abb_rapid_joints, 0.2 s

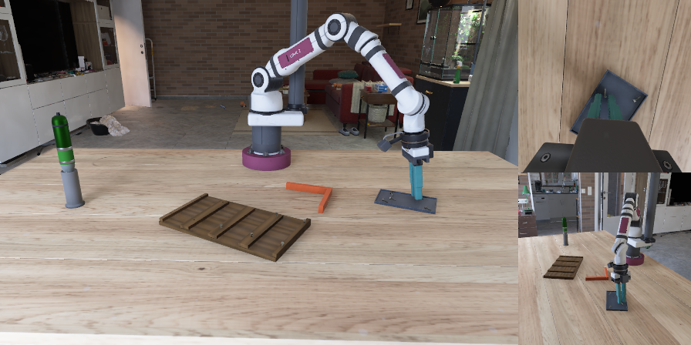R joints -50 54 81 0 43 -62, 308 408 21, 0 18 -98, 100 4 0, 12. Camera 1231 17 410, -94 -3 -34, -3 100 0
MoveAbsJ [-49.7,54.4,81.5,0.1,43.2,-62.1], vmax, fine, tool0;
g_MoveTo 12.2;

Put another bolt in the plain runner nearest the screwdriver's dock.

MoveAbsJ [-49.7,55.1,81.1,0.2,42.8,-61.7], vmax, fine, tool0;
g_MoveTo 22.2;
